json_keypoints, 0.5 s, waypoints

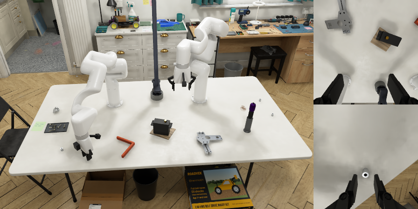R 640 -449 808, -1 0 -100, 75 67 0, 36. L 367 135 1066, 0 0 -100, 0 -100 0, 89. Camera 1769 -90 1938, -82 4 -58, 6 100 -2
{"right": {"points": [641.3, -449.5, 928.1, 619.1, -467.8, 808.2, 661.1, -430.3, 808.0]}, "left": {"points": [367.5, 135.1, 1185.6, 367.5, 80.5, 1065.7, 367.5, 189.5, 1065.6]}}

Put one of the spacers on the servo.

{"right": {"points": [640.8, -450.6, 918.9, 619.0, -469.0, 799.0, 660.9, -431.6, 798.8]}, "left": {"points": [367.5, 135.1, 1185.7, 367.6, 80.4, 1065.7, 367.5, 189.4, 1065.6]}}
